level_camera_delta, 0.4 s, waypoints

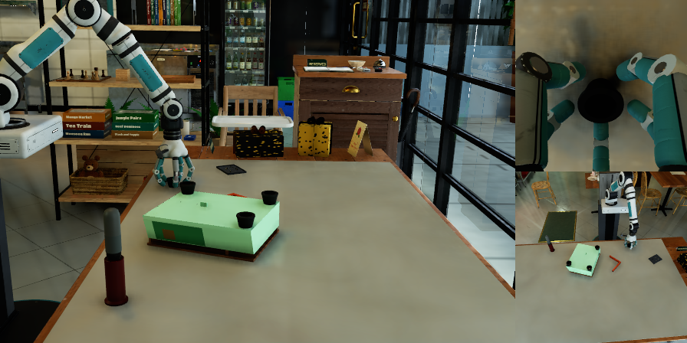R -283 551 1855, 0 100 0, -31 0 95, 61, tips 0 -38 146, 37 -12 146, 23 31 146, -23 31 146, -37 -12 146. Base. Camera 573, 0 27 96, 100 -2 0

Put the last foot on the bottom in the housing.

R500500500500500500477t500512500i489503500m492489500r508489500l511503500 B500500500
